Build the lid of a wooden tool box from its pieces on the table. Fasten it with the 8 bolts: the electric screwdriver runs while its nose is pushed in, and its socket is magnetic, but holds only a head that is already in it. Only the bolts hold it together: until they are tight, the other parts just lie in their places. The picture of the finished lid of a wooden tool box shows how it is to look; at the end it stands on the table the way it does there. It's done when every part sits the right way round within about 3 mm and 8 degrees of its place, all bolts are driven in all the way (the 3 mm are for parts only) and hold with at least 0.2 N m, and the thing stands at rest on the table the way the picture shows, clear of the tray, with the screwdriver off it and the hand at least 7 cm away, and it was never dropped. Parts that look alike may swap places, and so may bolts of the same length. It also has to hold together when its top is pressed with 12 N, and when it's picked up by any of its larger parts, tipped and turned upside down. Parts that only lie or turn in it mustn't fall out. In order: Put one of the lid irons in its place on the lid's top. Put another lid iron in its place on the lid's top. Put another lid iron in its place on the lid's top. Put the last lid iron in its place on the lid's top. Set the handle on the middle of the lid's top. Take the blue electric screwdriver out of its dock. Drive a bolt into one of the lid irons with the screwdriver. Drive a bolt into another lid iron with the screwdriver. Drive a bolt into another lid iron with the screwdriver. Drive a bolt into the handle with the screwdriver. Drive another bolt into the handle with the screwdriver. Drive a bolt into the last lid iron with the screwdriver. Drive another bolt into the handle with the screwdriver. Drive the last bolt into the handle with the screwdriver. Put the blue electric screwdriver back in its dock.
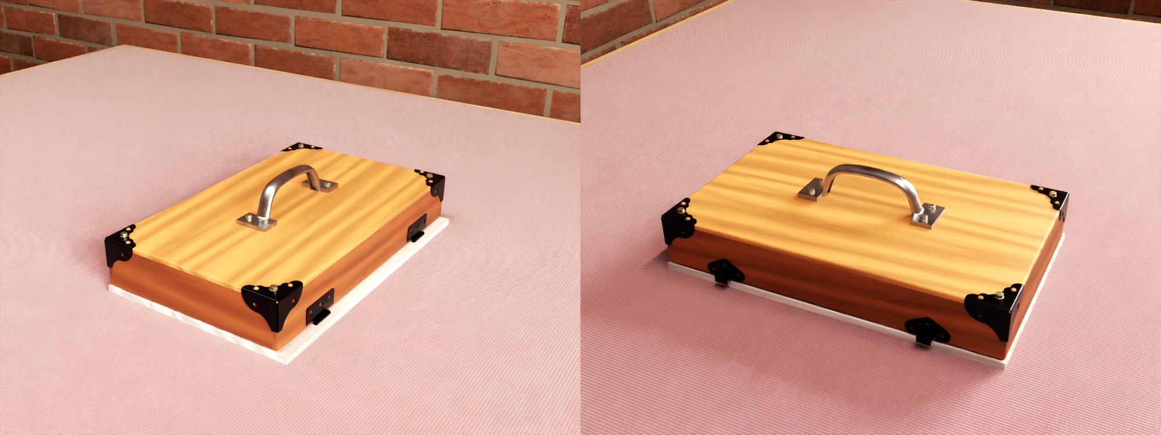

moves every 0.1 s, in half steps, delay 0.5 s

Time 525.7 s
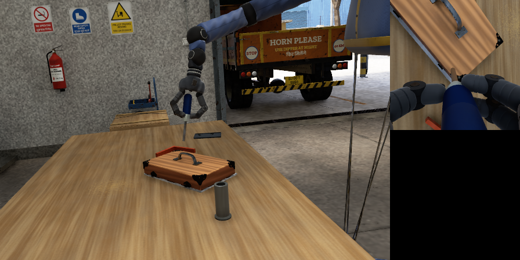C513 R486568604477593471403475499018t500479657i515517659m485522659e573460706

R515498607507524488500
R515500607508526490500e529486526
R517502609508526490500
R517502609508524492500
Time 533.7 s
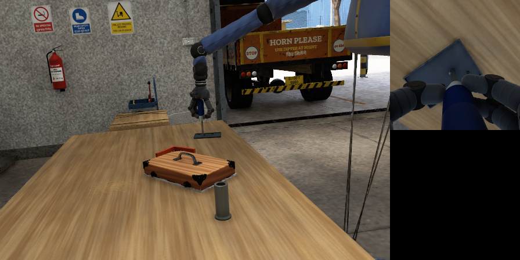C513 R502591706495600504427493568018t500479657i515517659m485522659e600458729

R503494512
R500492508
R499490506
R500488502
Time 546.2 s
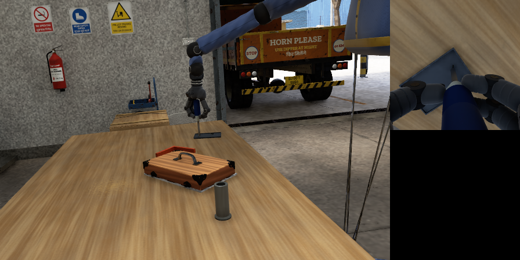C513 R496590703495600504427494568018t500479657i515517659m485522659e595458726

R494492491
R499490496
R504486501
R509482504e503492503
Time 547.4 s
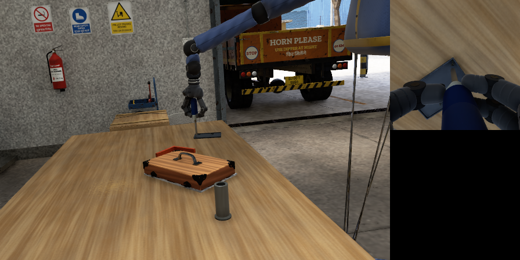C513 R493587700495600504427494568018t500479657i515517659m485522659e592457724

hold
hold
hold
hold
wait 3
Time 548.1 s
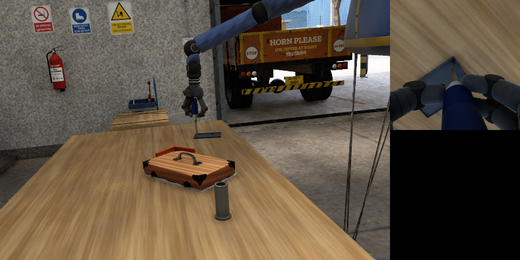C513 R493587700495600504427494568018t500479657i515517659m485522659e593457724

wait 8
R506494501497500505500
R510496506492498508500
R518498514485496516500
R525498519478496521500
R533502527471496527500
R532502530468494532500e615510551
R534508533467492534500
R532510530467492536500
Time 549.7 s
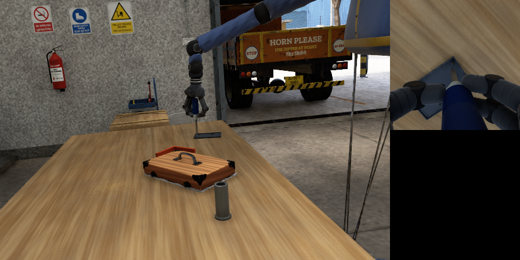C513 R494588701491600500427493568018t500479657i515517659m485522659e596458727

R531516528467494536500
R529516526465494537500
R529520528466494539500
R529522526468494538500
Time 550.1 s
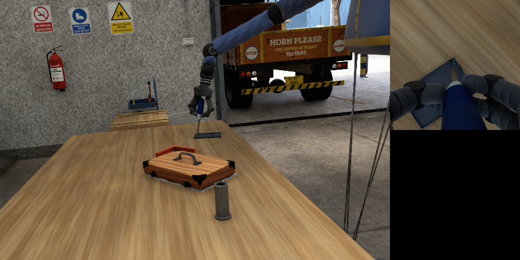C513 R499589706472594480426492566018t500479657i515517659m485522659e617459738

R526526523471496535500
R523528519474496531500
R517524512479498525500e502558483
R512518507486498518500
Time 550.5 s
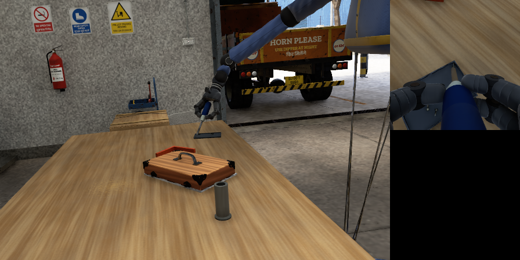C513 R504593711452577457424489565018t500479657i515516659m485522659e637463744

R507510503
R504504499
R501498498500502502500
hold
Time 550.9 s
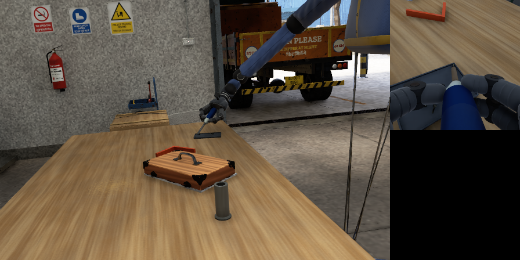C513 R508599716439554442425485564018t500479657i515516659m485522659e645474743

hold
hold
hold
hold
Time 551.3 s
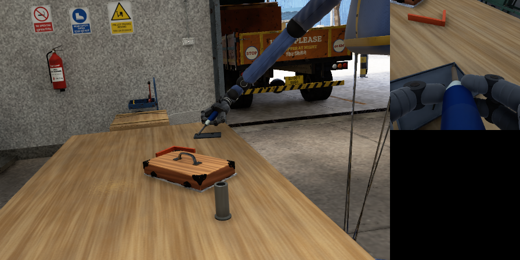C513 R509601717437548439425484565018t500479657i515516658m485522659e645479741

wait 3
Ri500493497
hold
hold
R501498496
R499498494
R497500495
R497500495
R498500492
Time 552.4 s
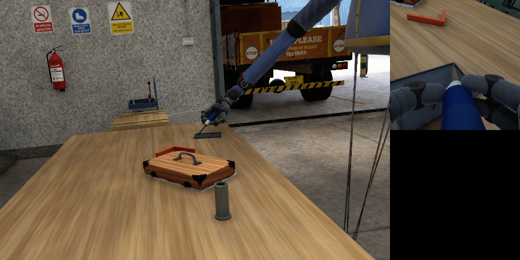C513 R509601717436547439426484565018t500479657i515516659m485522659e645479741

R496498493
R496498493
R499498494
R499498496
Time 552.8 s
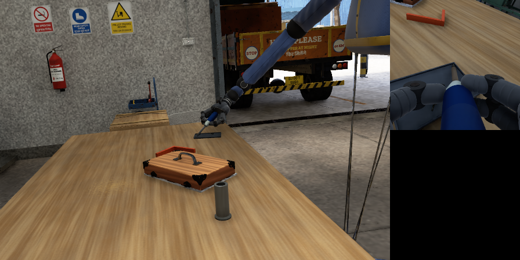C513 R508602716436547439426484565018t500479657i515516659m485522659e645480740

R499496496
hold
R501496496
R501496496
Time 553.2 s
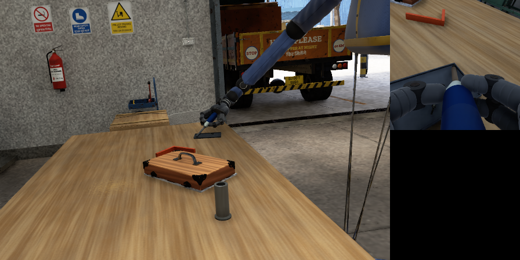C513 R507603715436547439426484565018t500479657i515516659m485522659e644481740

R501496496m500483491
hold
hold
hold
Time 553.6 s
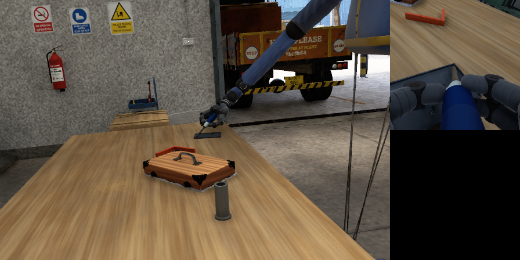C513 R507603714436547439426484565018t500479657i515516659m485522659e643482740

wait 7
Rt500513493
hold
R499494496494504493500
R499494496485512481500
R500494498477518472500
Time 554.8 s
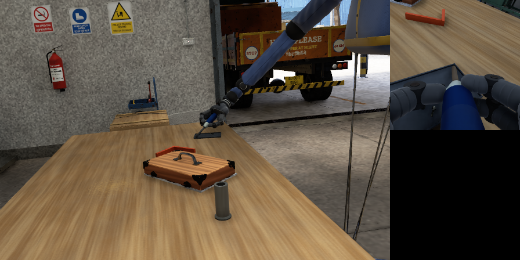C513 R507604714436547439426484565018t500479657i515516659m485522659e643482739

R500494498475520471500i500494498
R500494498475520471500
R500494498474520469500t500513494
R500496498480516476500
hold
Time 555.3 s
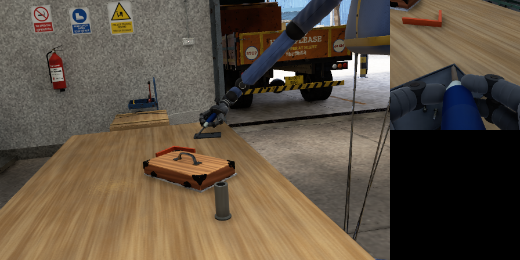C513 R507603714437548439429496570018t500479657i515516658m485522659e643482739

R501494498
R501494498500500500500
hold
hold
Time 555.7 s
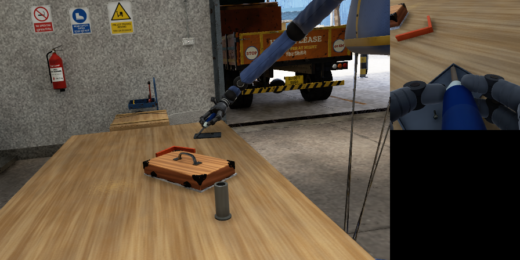C513 R506603714438550439442525578018t500479657i515516659m485522659e644483739

hold
hold
hold
hold
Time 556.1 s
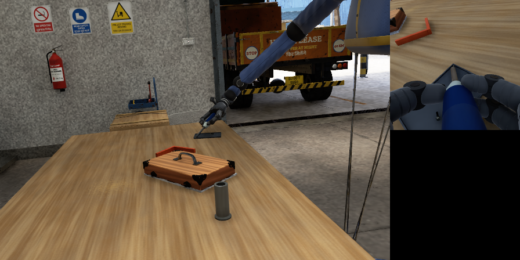C513 R506603714439549438444528578018t500479657i515516659m485522659e644484739

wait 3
R501496498505496505500
R501496498516488517500
R501496498524482525500
R501496498529480528500
R501496498530480530500e485498497
R501496498530480530500
R501496498524482525500
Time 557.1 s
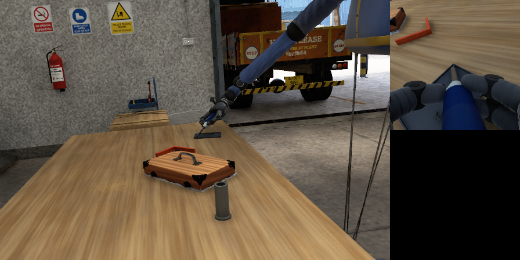C513 R506603714439549438443526578018t500479657i515516659m485522659e644484739

R501496498513490513500
hold
hold
hold
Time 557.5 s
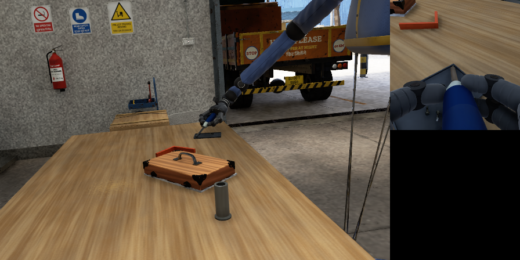C513 R506603714437548439429498571018t500479657i515516659m485522659e643482739

hold
hold
hold
hold
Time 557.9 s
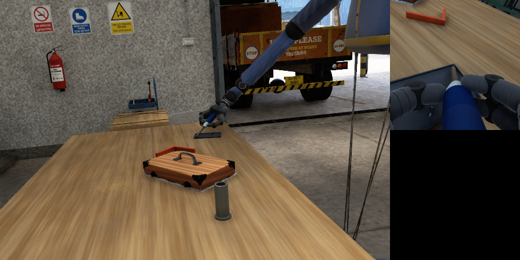C513 R506603714437547439425482564018t500479657i515516659m485522659e643482739

hold
hold
hold
hold
hold
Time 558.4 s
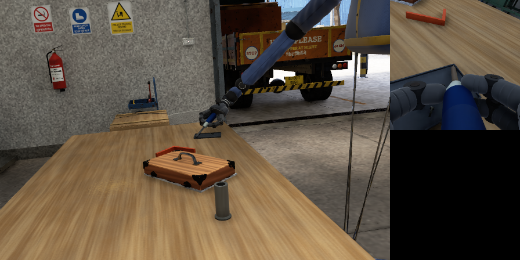C513 R506603714437547439425482564018t500479657i515516659m485522659e643482739

R501496498502500501500
R501496498511492512500
R501498498522484524500
R500496498527480529500
R501498498530478530500
R501498498530478530500
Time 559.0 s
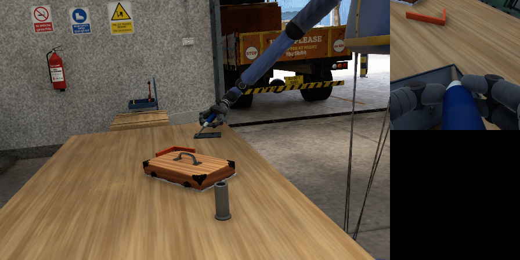C513 R506603714437547439425482564018t500479657i515516659m485522659e643482739

R503496495527480529500
R501496496519488518500
hold
hold
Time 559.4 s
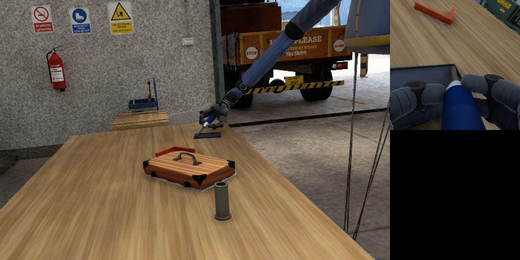C513 R506604714436546438423460550018t500479657i515516659m485522659e642482739

R501496496500500500500
hold
hold
hold
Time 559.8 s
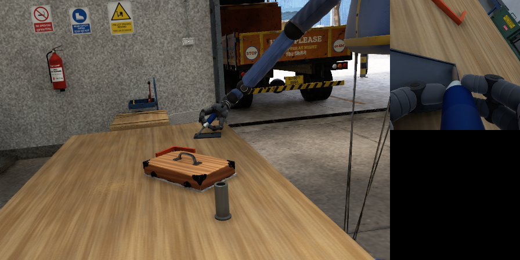C513 R507604715435545438427440533018t500479657i515516659m485522659e641481739

hold
hold
hold
hold
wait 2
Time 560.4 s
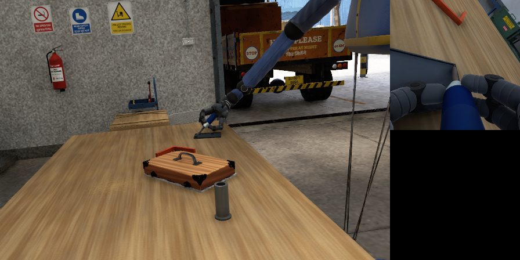C513 R507604714435544438427440534018t500479657i515516659m485522659e641482739

R501494498497502495500
R501494496486510483500e491506498
R501494496477518472500
R503494495472522469500
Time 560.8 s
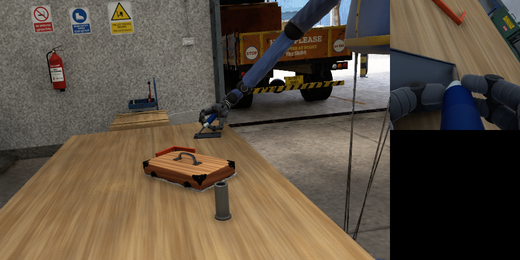C513 R507604714435544438427440534018t500479657i515516659m485522659e641482739

R503494497472522469500
R501494498472522469500
R500494498477518472500
R500496498488508484500
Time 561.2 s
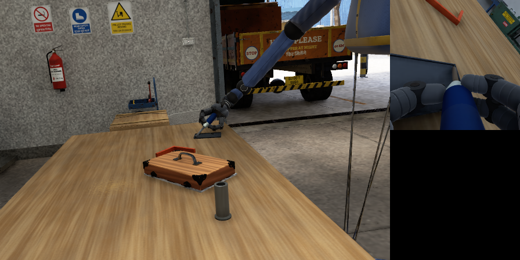C513 R507604714436545438425449541018t500479657i515516659m485522659e641481739

R500494498497502497500
hold
hold
hold
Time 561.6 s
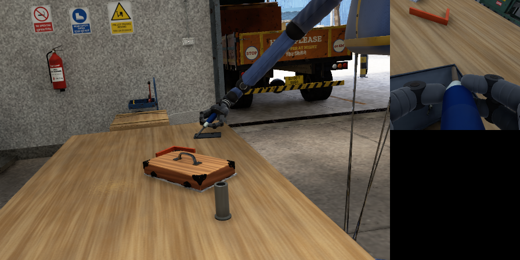C513 R507604714436547439425477562018t500479657i515516659m485522659e643482739

Rt500513493
hold
Ri500495498
hold
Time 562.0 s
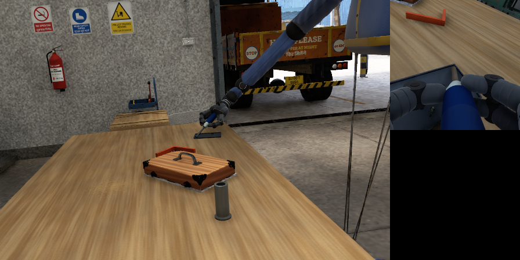C513 R507603714436547439425482564018t500479657i515516659m485522659e643482739

hold
R501496498494506491500
R501494498483514479500
R500494498475520471500e490508494
R502496500472520469500
R500494500473520471500
R501494498474522469500
R500492498480516478500
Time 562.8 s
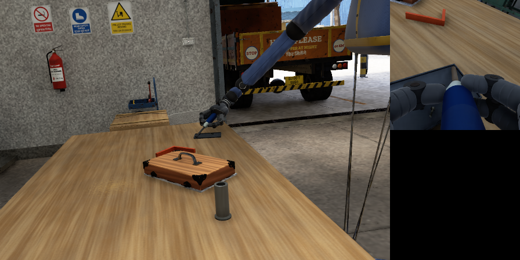C513 R507603714436547439426485566018t500479657i515516659m485522659e644482739

R501494498491506490500
hold
hold
hold
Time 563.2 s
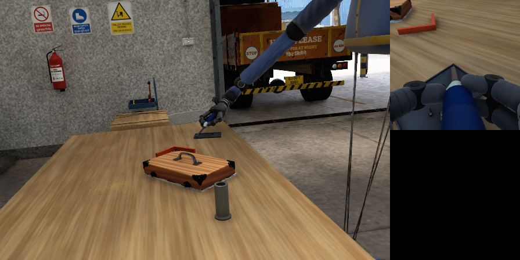C513 R506603714438549439437515576018t500479657i515516659m485522659e644483739

hold
Rm500482490
hold
hold
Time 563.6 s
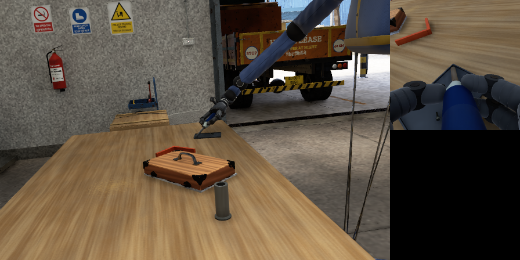C513 R506603714439549439444528578018t500479657i515516659m485522659e644484739

hold
hold
hold
hold
R500494500
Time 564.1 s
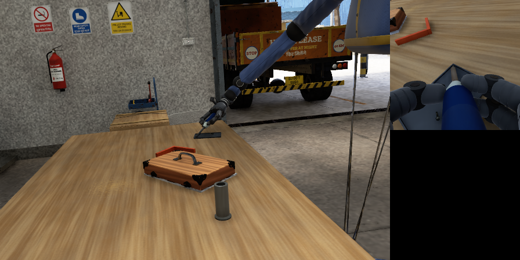C513 R506603714439550439444528578018t500479657i515516659m485522659e644484739

R498494499
R500496498
hold
hold
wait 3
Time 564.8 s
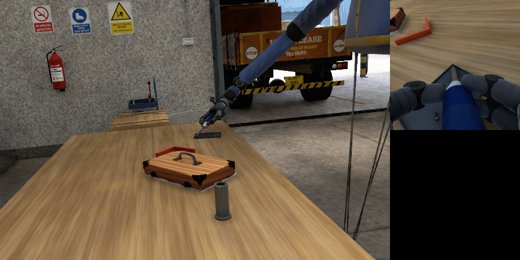C513 R506603714439550439444528578018t500479657i515516659m485522659e644484739

hold
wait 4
R501494498502500501500
R501496498511492512500t500513494
R501496498522484524500
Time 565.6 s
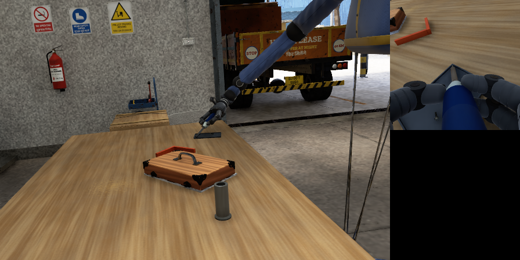C513 R506603714439550439444528578018t500479657i515516659m485522659e644484739

R501496496528480531500e487498499
R503496497530478530500
R503494497530478530500
R504496499527480529500
R502496500516488517500
hold
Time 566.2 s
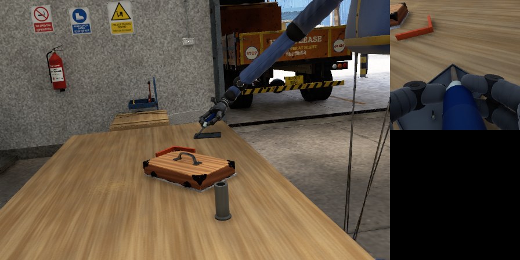C513 R506603714438549439437516576018t500479657i515516659m485522659e644484739

R501496498502500500500
hold
hold
hold
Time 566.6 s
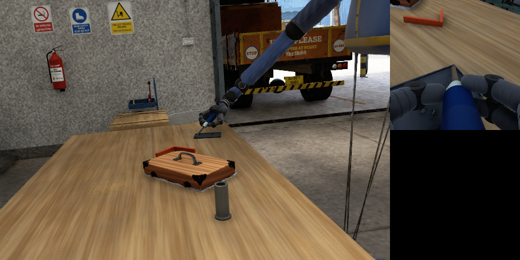C513 R506603714437547439426485565018t500479657i515516659m485522659e643482739

hold
hold
hold
hold
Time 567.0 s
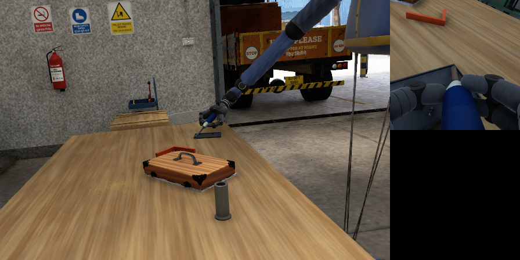C513 R506603714437547439425482564018t500479657i515516659m485522659e642482739

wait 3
R504492499
R507490503
R508488506
R511486510
R516484515
R521484520
R521484520
